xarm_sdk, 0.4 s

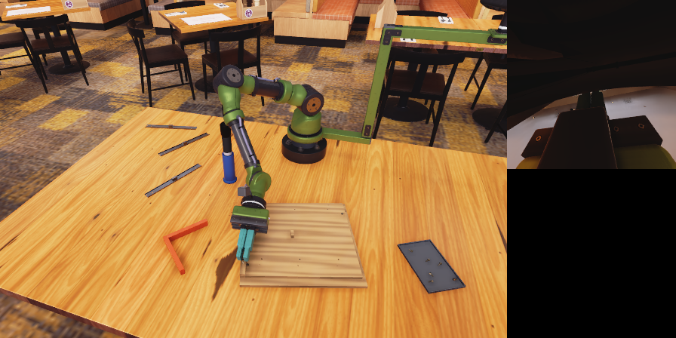R 573 -40 55, 94 11 -32, -12 99 0, 6. Camera 1059 164 720, -75 -26 -60, -31 95 -2
arm.set_servo_cartesian([572.6, -40.1, 54.8, -179.3, 71.5, -172.6])
arm.set_gripper_position(55)

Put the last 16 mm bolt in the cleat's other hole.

arm.set_servo_cartesian([573.6, -41.2, 50.4, -179.3, 71.5, -172.6])
arm.set_gripper_position(0)
